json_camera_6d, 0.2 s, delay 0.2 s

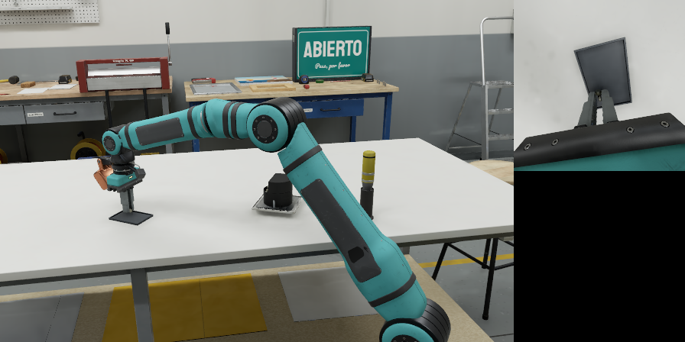R -410 117 1521, 2 94 33, -44 30 -85, 11. Camera 607, -2 -95 -32
{"arm": {"position": [-0.410, 0.117, 1.521], "rotation": [0.898, 0.125, -0.423, -0.440, 0.302, -0.845], "gripper": 0.011}}

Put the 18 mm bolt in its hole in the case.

{"arm": {"position": [-0.411, 0.092, 1.513], "rotation": [0.897, 0.125, -0.423, -0.440, 0.302, -0.845], "gripper": 0.000}}
